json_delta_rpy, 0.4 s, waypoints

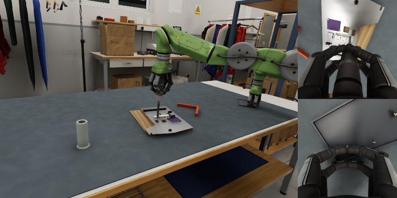R 511 -233 0, -2 0 -100, 27 -96 0, 0, tips 18 -6 130, 18 7 130, -18 5 129, -18 -5 130. L 571 494 165, 9 -5 -99, -2 100 -6, 0, tips 22 3 141, 18 -9 143, -18 -8 143, -18 18 146. Base. Camera -129 990 404, 81 -50 -31, -51 -86 6

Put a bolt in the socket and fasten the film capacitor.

{"right": {"position": {"x": -0.8, "y": 0.1, "z": -2.5}, "rotation": {"roll": 0.0, "pitch": 0.4, "yaw": -0.1}, "thumb": {"thumb_x": 0.0, "thumb_y": 7.0, "thumb_z": -4.3}, "index": {"index_x": 0.0, "index_y": -13.9, "index_z": -8.9}, "middle": {"middle_x": 0.0, "middle_y": -12.8, "middle_z": -7.9}, "ring": {"ring_x": 0.0, "ring_y": 12.9, "ring_z": -8.8}}, "left": {"position": {"x": -0.3, "y": -0.1, "z": 13.5}, "rotation": {"roll": -0.5, "pitch": -0.1, "yaw": 0.0}, "thumb": {"thumb_x": -3.9, "thumb_y": -6.1, "thumb_z": -4.4}, "index": {"index_x": 0.0, "index_y": 21.6, "index_z": -12.3}, "middle": {"middle_x": 0.0, "middle_y": 20.3, "middle_z": -12.4}, "ring": {"ring_x": 0.0, "ring_y": -28.8, "ring_z": -13.8}}, "base": {"forward": 0.0, "left": -0.2, "turn_left": 0.0}}
